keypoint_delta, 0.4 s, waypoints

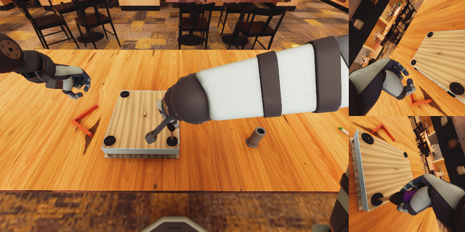R -14 373 295, 17 98 10, -50 0 87, 21, tips 4 12 103, 19 47 105, 1 45 105, -11 40 102. L -269 307 343, 0 100 0, -26 0 -96, 4, tips 14 -28 90, 15 -52 92, 6 -37 62, -8 -34 55. Base. Head 0 50. Camera 557, 0 77 64, 100 0 0

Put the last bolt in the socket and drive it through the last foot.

R501510500494500513508500487t511540486i498479489m503489494r500500500 L500500501501501504499501496t500500500m500500500r500500500 B500500500
